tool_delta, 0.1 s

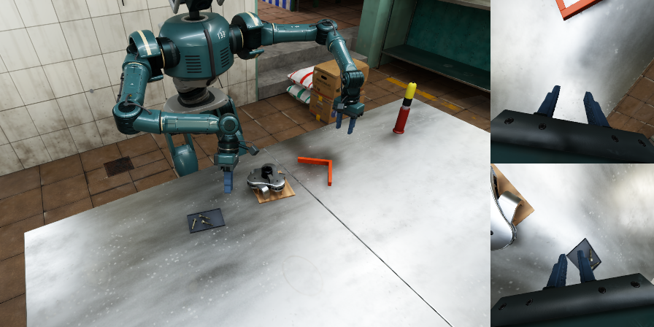R -75 714 786, -5 92 -39, -13 -39 -91, 21. L 380 714 1127, 0 100 1, -65 0 76, 46. Base. Camera 806, -2 62 79, 100 3 0

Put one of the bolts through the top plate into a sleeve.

R485509507494501532500 L500500500500500500500 B500500500
